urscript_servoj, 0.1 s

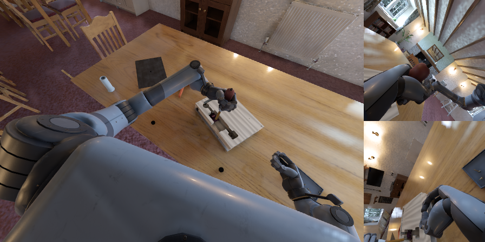R joints -53 40 11 129 121 -23 29, 357 -291 124, 52 85 3, 74 -44 -51, 0, tips 18 38 107, 24 50 109, 6 44 73, -13 41 64. L joints 32 26 -33 90 129 -79 11, 409 -59 248, -91 -42 2, -42 91 0, 0, tips 38 -58 105, 24 -36 71, 6 -35 70, -12 -31 65. Torso joints 673. Base. Head 21 62. Camera 110 23 648, 44 17 -88, 36 -93 0
servoj([-0.9250, 0.6962, 0.1908, 2.2541, 2.1118, -0.3966, 0.5095]) # right
rq_move(255) # right
set_thumb([0.018, 0.038, 0.107]) # right
set_index([0.024, 0.050, 0.109]) # right
set_middle([0.006, 0.044, 0.073]) # right
set_ring([-0.013, 0.041, 0.064]) # right
servoj([0.5532, 0.4615, -0.5679, 1.5645, 2.2440, -1.3873, 0.1995]) # left
rq_move(255) # left
set_thumb([0.038, -0.058, 0.105]) # left
set_index([0.024, -0.036, 0.071]) # left
set_middle([0.006, -0.035, 0.070]) # left
set_ring([-0.012, -0.031, 0.065]) # left
set_torso([0.673])
set_base([0.000, 0.000, 0.0000])
set_head([0.3657, 1.0858])

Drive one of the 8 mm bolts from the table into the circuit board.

servoj([-0.9255, 0.6951, 0.1912, 2.2541, 2.1121, -0.3974, 0.5084]) # right
set_thumb([0.018, 0.039, 0.107]) # right
set_ring([-0.013, 0.041, 0.065]) # right
servoj([0.5542, 0.4639, -0.5682, 1.5693, 2.2409, -1.3855, 0.1995]) # left
set_thumb([0.037, -0.062, 0.103]) # left
set_index([0.025, -0.044, 0.057]) # left
set_middle([0.006, -0.043, 0.058]) # left
set_ring([-0.013, -0.042, 0.054]) # left
set_base([0.000, 0.000, -0.0003])
